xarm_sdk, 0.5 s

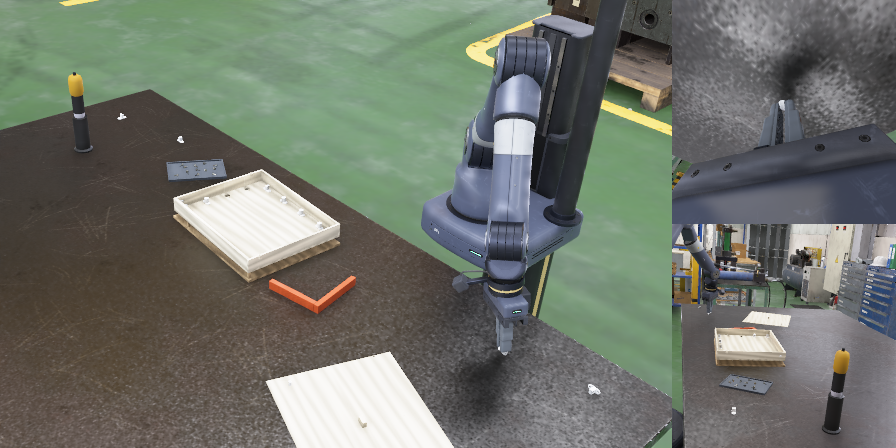R 396 331 28, -1 16 -99, -53 -84 -13, 6. Base. Camera 1514 964 1062, -60 -60 -54, -73 68 5
arm.set_servo_cartesian([396.4, 331.1, 27.9, -172.4, 5.6, -31.4])
arm.set_gripper_position(49)
base.move(0.0, 0.0, 0.0)

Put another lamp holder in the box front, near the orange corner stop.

arm.set_servo_cartesian([392.4, 333.4, 24.8, -177.7, -17.8, -7.0])
arm.set_gripper_position(33)
base.move(0.0, 0.1, 0.0)
